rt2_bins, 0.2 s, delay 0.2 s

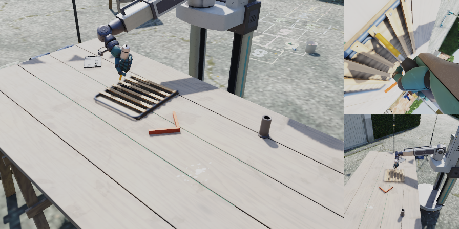R 680 59 113, 63 67 -38, -77 48 -43, 0, tips 36 65 101, 19 31 74, 5 29 74, -8 26 69, -21 27 70. Base. Camera 1573 1208 853, -61 -56 -56, -68 73 1

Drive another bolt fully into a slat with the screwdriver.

0 128 123 132 140 127 128 255 128 128 128 128 128 128 128 128 128 128 128 128 128 128 128 128 128 128
